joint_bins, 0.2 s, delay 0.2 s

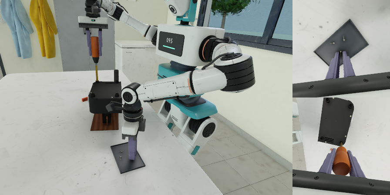R joints 120 34 -98 88 -66 100 -21, 470 -172 1088, 0 0 -100, 97 -26 0, 36. L joints 90 47 -113 100 -94 70 18, 447 251 775, -2 2 -100, -59 -81 0, 11. Torso joints 332. Base. Camera 676 717 1257, -46 -79 -41, -88 48 6

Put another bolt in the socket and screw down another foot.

128 129 128 128 128 128 128 1 128 128 128 128 128 128 128 0 128 128 128 128
